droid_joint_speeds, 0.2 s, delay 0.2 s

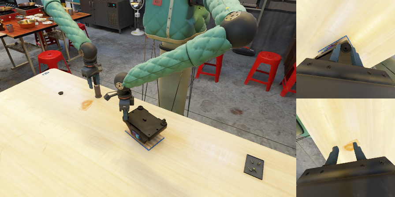R joints 93 47 -123 120 -106 62 -11, 613 -201 182, 0 0 -100, 100 -4 0, 46. L joints 89 29 -123 105 -101 58 21, 683 70 119, 0 0 -100, -85 -53 0, 32. Torso joints 845. Camera 1282 542 797, -70 -40 -60, -50 86 2

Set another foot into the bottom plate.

[0.00, 0.00, 0.00, 0.00, 0.00, 0.00, 0.00, 0.59, 0.00, 0.00, 0.00, 0.00, 0.00, 0.00, 0.00, 0.60, 0.000]
